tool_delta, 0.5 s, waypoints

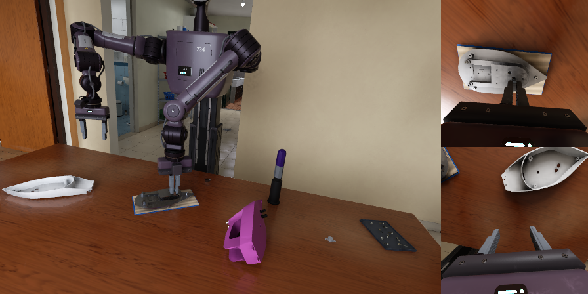R -479 321 948, 0 100 0, -100 0 -9, 65. L -129 442 784, 1 100 0, 92 -1 38, 7. Base. Camera 493, 3 32 95, 100 -8 0

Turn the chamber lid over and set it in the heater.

R500500500 L499500510500500500493 B500500500
